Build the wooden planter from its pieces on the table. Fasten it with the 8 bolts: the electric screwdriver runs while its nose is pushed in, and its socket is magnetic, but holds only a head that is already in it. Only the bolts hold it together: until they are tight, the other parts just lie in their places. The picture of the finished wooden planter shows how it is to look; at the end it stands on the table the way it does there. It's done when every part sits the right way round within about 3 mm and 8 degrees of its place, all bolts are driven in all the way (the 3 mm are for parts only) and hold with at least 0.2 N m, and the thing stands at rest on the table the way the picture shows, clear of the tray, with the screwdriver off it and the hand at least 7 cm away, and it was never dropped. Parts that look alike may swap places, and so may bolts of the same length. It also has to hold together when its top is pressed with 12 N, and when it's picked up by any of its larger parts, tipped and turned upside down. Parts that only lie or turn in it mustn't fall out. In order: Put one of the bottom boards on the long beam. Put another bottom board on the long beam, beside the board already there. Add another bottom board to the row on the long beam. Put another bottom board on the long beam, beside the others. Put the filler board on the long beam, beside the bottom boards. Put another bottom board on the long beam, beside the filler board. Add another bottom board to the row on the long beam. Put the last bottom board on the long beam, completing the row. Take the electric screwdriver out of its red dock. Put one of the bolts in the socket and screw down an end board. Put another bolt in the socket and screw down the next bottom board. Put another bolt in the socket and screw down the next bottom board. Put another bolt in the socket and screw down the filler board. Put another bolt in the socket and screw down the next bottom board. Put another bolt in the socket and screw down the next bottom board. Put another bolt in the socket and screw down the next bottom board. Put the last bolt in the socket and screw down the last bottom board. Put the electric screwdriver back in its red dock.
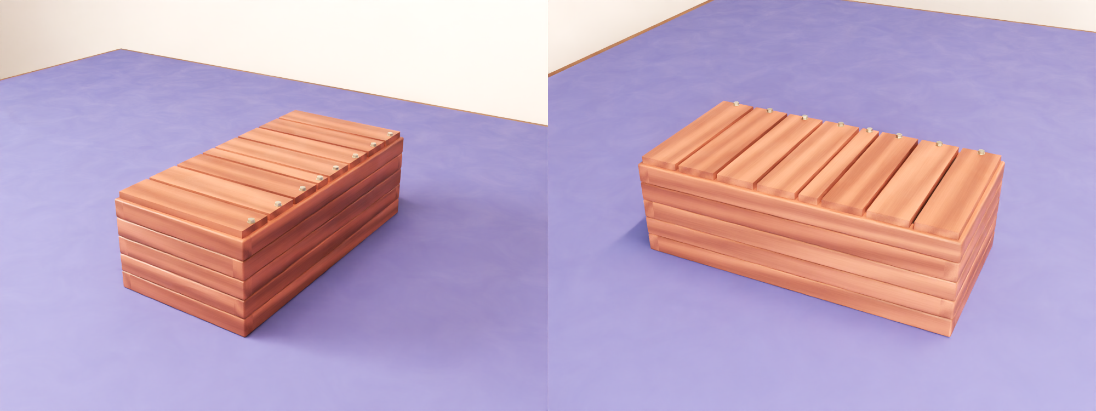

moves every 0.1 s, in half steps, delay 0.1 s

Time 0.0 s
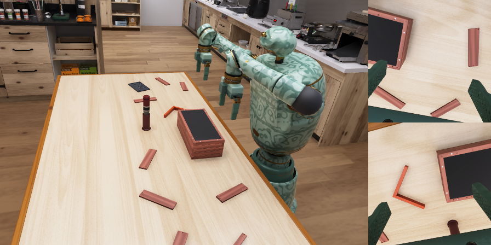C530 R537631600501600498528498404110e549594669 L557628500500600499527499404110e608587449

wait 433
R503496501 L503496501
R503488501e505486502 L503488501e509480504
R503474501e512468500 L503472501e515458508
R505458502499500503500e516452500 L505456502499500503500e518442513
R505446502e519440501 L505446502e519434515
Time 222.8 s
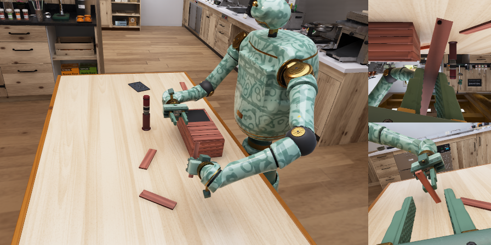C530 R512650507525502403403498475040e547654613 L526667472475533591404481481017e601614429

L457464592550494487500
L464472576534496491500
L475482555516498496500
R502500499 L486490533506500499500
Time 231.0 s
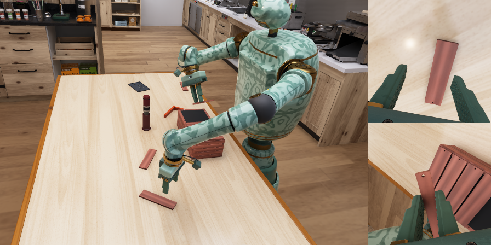C530 R531640536524587457431546556017e519620628 L505682444497600507457505410060e569593442

R485596568546572505500 L498504492
R488592561533560507500
R491584550522540506500
R495570532511520503500e512514523
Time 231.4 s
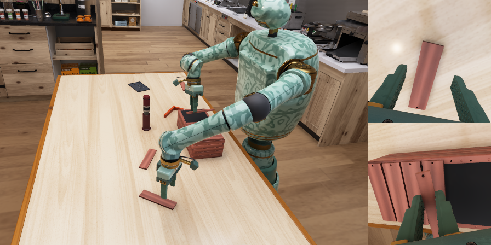C530 R527660550507598479468522592017e521623634 L504684440499600499460499408060e567594445

R499552514
R500528504
hold
hold
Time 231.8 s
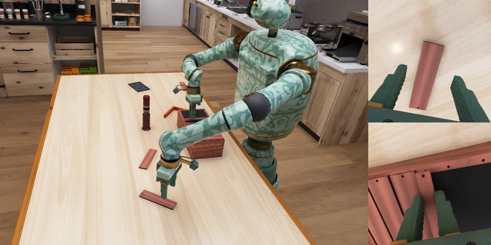C530 R526672555504599483476517596017e523626637 L504684440499600499460499408060e567594445

hold
hold
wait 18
L500498500500500500497
R502502499 L498512501
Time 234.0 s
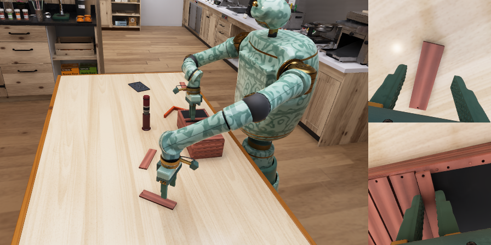C530 R526672555504599483476517596017e524626637 L504684440499600499460499408059e567594445

R502508499 L496534502500500500497
R502510499 L495552503
R502508499 L493560504500502500497
R500506500 L496552505
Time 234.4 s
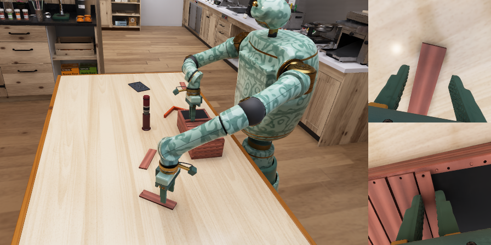C530 R526673554504599484476517596017e524626637 L503692440500600500460500408051e565599448

R500506500 L499540503498500501500
L500522500
hold
hold
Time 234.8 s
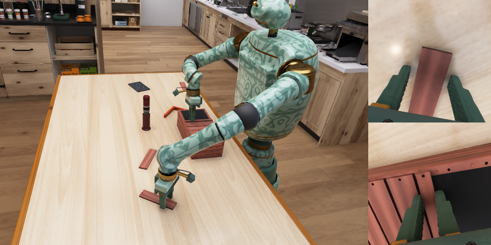C530 R526674554504599484476517596017e524627637 L502699441500600499459499409051e563607452

L500498500500500500503
hold
L500500500500500500497
hold
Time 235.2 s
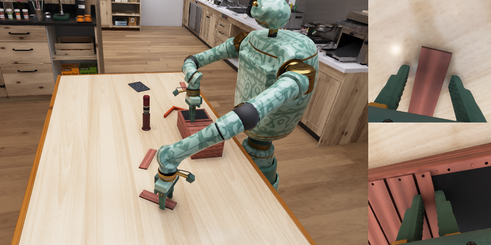C530 R526674554504599484476517596017e524627637 L502699441500600499459499409054e563607452

hold
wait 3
L502498499500500500503
R503500501501500502506 L502498499500500500497
L501498502500500500497
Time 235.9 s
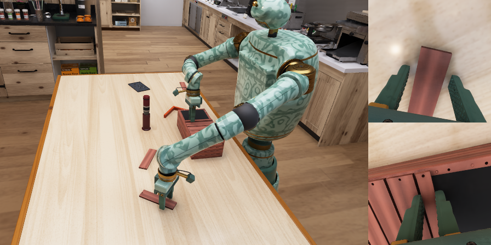C530 R526674554504599484476517596017e524627637 L502699441500600499459499409054e563607452

L501498502500500500497
L500498500500500500497
L500498500500500500497
hold
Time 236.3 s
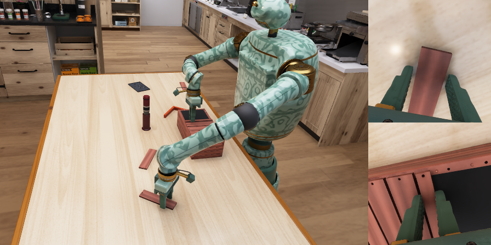C530 R526674554503599484476516596017e524627637 L502699441500600499459499409046e563607452

R500500500
L502500499500500500497
hold
L501500502500500500497
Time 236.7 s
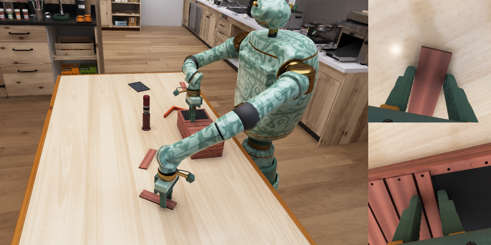C530 R526675554503599484476516596023e524627637 L502699441500600499459499409039e563607452

L501498502
L500498500500500500497
hold
hold
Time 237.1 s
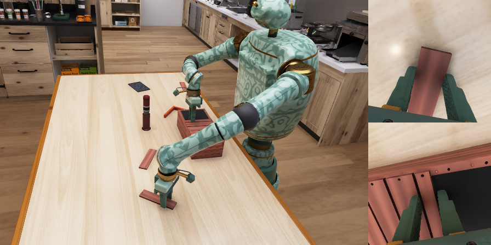C530 R526674554503599484476516596023e524627637 L502699441500600499459499409037e562607452

hold
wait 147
R501488502 L501488502
R501470502 L501472502
R500454500 L502454499
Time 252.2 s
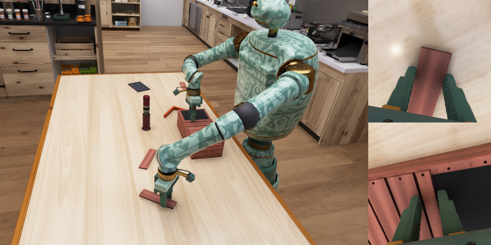C530 R526673554503599484476516596023e524626637 L502698441500600499459499409037e563606452

R500446500 L502444499
R502452499 L502450499
R502462499 L500460500
R500478500 L500478500
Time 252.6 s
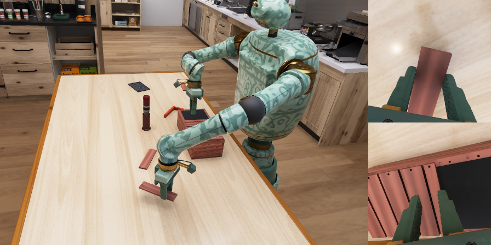C530 R526662554503599484476516596023e520620636 L502687441500600499459499409037e565597447

R500490500
L501498502
hold
hold
B500500497
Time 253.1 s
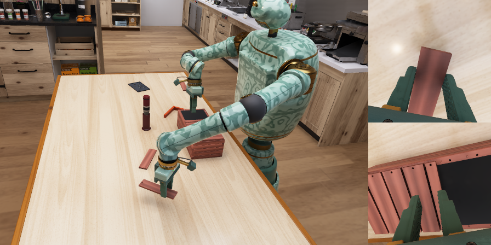C530 R526661554503599484476516596023e520620636 L502686441500600499459499409037e565596447

B500500487
B500500472
B500500456
B500500443
